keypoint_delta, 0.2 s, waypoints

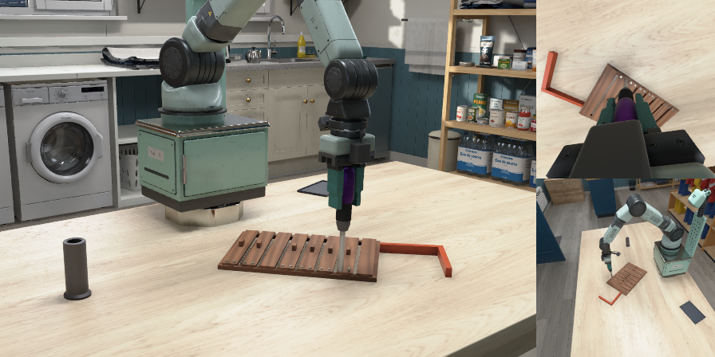R 146 327 1177, -1 100 0, -83 -1 -55, 35. Camera 1243, 0 24 97, 100 -1 0

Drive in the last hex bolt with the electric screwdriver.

R500502501471500481529500519
